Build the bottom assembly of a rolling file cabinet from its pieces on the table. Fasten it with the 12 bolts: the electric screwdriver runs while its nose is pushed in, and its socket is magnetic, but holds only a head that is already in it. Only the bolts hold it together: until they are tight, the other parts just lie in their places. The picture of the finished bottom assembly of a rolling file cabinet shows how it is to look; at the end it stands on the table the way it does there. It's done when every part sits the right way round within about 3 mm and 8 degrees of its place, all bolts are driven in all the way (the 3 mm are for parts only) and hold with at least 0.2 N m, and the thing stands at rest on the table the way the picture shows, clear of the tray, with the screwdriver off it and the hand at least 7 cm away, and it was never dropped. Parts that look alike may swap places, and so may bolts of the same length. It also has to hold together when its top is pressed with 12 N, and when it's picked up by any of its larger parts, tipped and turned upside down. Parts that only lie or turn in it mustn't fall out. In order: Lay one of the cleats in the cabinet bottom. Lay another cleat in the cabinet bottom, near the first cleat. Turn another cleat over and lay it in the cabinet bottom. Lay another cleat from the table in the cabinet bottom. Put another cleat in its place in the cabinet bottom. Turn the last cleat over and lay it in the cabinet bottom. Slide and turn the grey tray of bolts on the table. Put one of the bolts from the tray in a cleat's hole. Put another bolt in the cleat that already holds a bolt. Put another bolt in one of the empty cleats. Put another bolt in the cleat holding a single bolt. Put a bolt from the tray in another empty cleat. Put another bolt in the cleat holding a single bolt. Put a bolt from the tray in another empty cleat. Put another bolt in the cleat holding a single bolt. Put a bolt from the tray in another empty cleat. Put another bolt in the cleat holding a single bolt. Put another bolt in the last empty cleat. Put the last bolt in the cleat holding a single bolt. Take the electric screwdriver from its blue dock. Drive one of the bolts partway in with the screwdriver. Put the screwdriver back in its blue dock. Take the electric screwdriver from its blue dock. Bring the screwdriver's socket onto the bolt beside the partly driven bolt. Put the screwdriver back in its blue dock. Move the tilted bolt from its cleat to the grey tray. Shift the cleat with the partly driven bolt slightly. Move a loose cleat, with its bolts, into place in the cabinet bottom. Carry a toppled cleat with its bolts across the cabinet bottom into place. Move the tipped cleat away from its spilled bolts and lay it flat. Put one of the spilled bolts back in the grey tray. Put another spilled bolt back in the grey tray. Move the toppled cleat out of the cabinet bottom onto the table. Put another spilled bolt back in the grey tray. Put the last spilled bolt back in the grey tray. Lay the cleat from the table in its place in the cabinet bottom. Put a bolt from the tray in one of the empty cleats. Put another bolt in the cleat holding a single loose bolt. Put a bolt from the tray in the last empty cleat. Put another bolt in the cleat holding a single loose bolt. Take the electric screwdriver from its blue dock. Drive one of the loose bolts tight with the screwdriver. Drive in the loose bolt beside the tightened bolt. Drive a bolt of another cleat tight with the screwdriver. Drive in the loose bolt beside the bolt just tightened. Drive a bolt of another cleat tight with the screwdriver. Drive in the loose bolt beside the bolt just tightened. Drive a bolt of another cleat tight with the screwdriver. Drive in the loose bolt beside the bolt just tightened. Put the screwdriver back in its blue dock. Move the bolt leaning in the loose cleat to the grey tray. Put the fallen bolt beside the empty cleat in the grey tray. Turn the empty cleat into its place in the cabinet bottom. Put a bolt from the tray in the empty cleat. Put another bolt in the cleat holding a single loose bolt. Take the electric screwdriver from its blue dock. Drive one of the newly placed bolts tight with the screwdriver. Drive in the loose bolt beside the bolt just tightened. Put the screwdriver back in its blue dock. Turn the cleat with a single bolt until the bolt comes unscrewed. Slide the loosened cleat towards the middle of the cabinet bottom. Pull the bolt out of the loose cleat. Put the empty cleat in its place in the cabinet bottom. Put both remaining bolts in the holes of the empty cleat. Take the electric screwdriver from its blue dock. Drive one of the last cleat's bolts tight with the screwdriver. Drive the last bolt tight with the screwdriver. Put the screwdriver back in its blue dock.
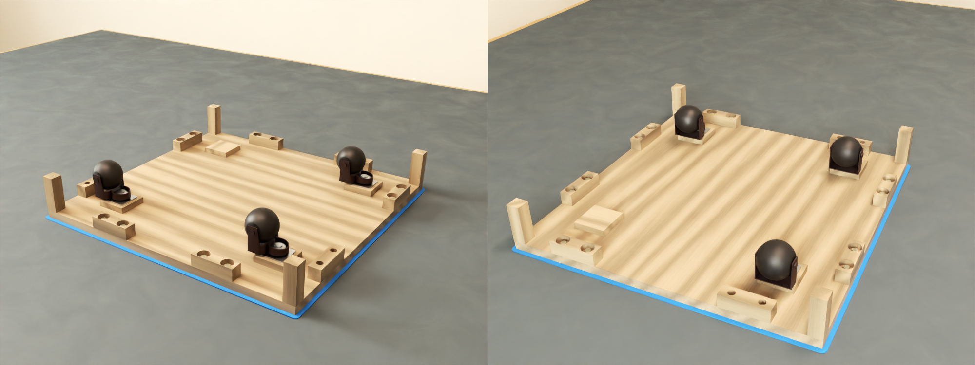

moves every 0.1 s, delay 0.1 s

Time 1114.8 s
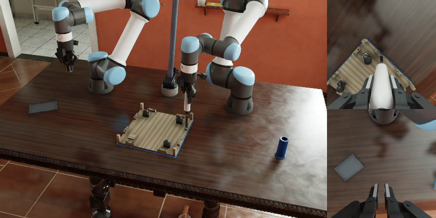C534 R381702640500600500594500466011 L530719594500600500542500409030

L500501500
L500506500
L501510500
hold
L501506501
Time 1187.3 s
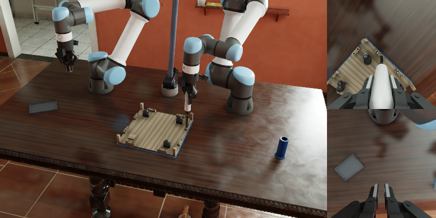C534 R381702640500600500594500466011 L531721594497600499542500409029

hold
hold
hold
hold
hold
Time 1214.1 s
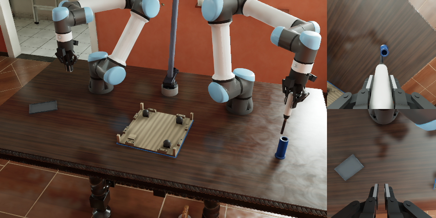C534 R381702640500600500594500466011 L637695548494600499542501409029

hold
hold
hold
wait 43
L500500500
L500502500
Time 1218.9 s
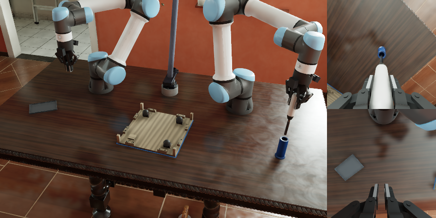C534 R381702640500600500594500466011 L638695547495600498542501409029

L500505500
L500509499
L499512499
L499514500
L500514500
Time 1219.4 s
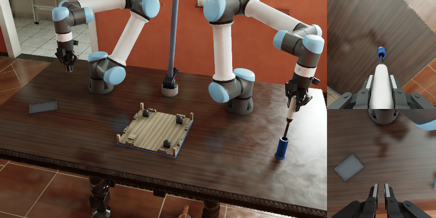C534 R381702640500600500594500466011 L638700547495600499542501409029

L500516500
L500520500
L500526500
L500529500
L500530500
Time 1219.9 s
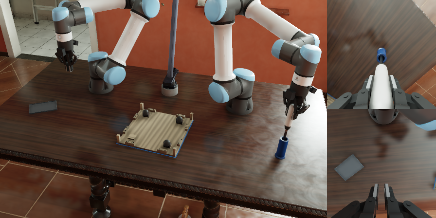C534 R381702640500600500594500466011 L638712547495600499542501409029

L500526500
L500520500
L500513500
L500510500
L500506500
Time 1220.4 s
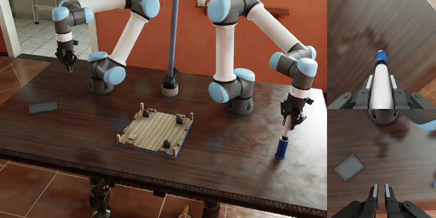C534 R381702640500600500594500466011 L638724547495600498542501409029

L499504500
hold
L499501499
hold
hold
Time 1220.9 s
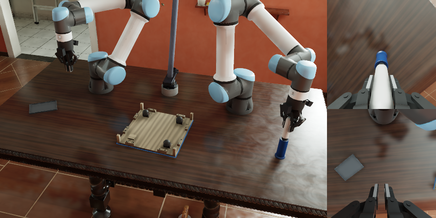C534 R381702640500600500594500466011 L638725547495600499542501409029

hold
hold
hold
L500501499499500501515
hold
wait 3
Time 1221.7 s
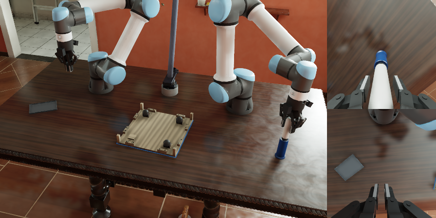C534 R381702640500600500594500466011 L638726547495600499542501409045

L499498500500500499500
L499497500
L498494499501500498500
L498493499502500497500
L498493499501500497500
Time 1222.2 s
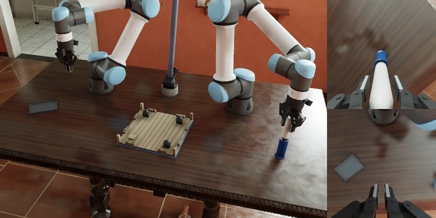C534 R381702640500600500594500466011 L637723546498600500542501409044

L499495499501500498500
hold
hold
hold
L500500500500500500460
L500500500500500500460
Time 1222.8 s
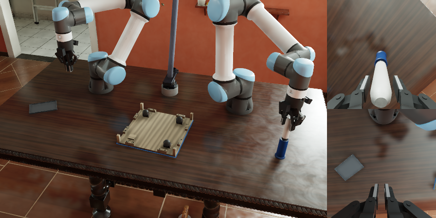C534 R381702640500600500594500466011 L637722546500600501542501409044

L500500500500500500460
L500500500500500500490
L500500500500500500490
L500500500500500499490
hold
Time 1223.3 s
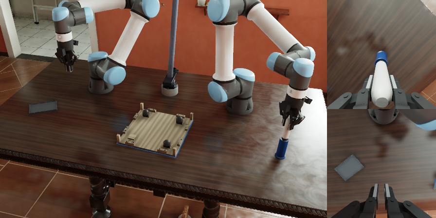C534 R381702640500600500594500466011 L637722546500600501542501409029

hold
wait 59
L500498500
L500493500
L500485500
L500474500
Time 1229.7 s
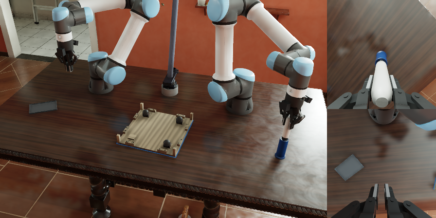C534 R381702640500600500594500466011 L637719546500600501542500409029

L500464500
L500455499
L500450499500500501500
L499447500
L495449502
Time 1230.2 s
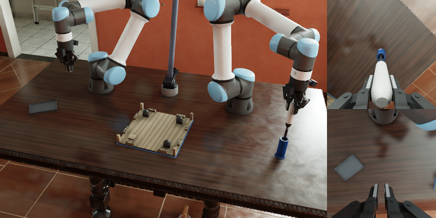C534 R381702640499600500594500466011 L637695546500600500542500409029

L488457506
L481468510
L471480513
L463492516
L458502520
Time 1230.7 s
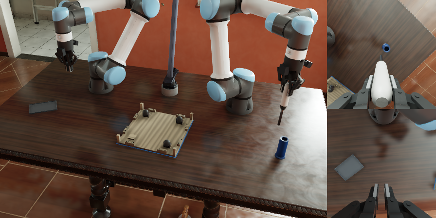C534 R381702640499600500594500466011 L624681552500600501542501409029

L456508523
L454511524
L454511523
L454511523
L453510523
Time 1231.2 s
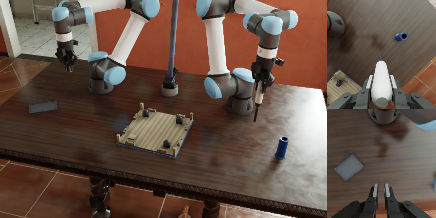C534 R381702640499600500594500466011 L602686563501600501542500409029

L452510522
L453511521
L453512521
L453512521
L453511522
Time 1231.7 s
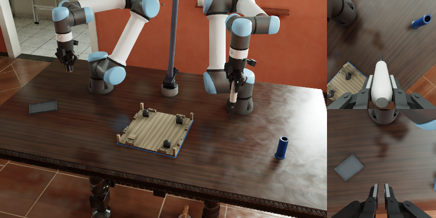C534 R381702640499600500594500466011 L574693577501600501542500409029

L453511522
L452512522
L452513521
L452513521
L454514520
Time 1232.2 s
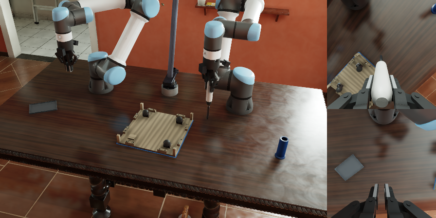C534 R381702640499600500594500466011 L549700589501600500542500409029

L457517519
L462519518
L471520515
L480519511
L488515506
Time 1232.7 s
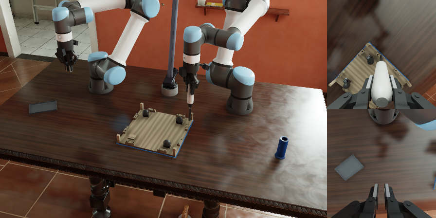C534 R381702640499600500594500466011 L531711598501600500542500409029

L494510503
L497504501
L499500499
hold
hold
